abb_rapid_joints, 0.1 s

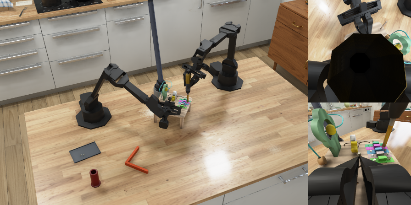R joints 41 30 91 66 84 60, 268 -44 125, -68 61 -41, 67 74 -1, 2. L joints 61 4 87 5 62 -10, 271 48 232, 14 -43 -89, -94 -34 2, 28. Camera 1589 -671 1310, -73 28 -63, 37 93 -1
T_ROB_R: MoveAbsJ [41.0,29.5,90.7,65.9,83.6,60.3], vmax, fine, tool0;
T_ROB_R: g_MoveTo 1.7;
T_ROB_L: MoveAbsJ [61.3,4.2,87.5,5.5,62.0,-10.2], vmax, fine, tool0;
T_ROB_L: g_MoveTo 27.6;

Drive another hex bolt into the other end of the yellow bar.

T_ROB_R: MoveAbsJ [41.2,30.1,90.7,66.0,83.1,59.5], vmax, fine, tool0;
T_ROB_R: g_MoveTo 0.2;
T_ROB_L: g_MoveTo 22.6;
